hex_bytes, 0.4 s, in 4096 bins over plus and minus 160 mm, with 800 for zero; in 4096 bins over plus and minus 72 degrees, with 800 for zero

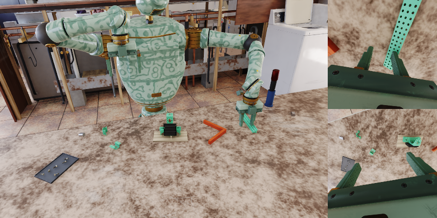R -178 298 866, 0 100 1, 98 0 20, 110. L 384 603 890, 1 100 0, 100 -1 6, 44. Base. Camera 1392, -2 49 87, 100 5 0

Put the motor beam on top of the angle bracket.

8008008008008008000007FD8B17F48008008009A0800800800
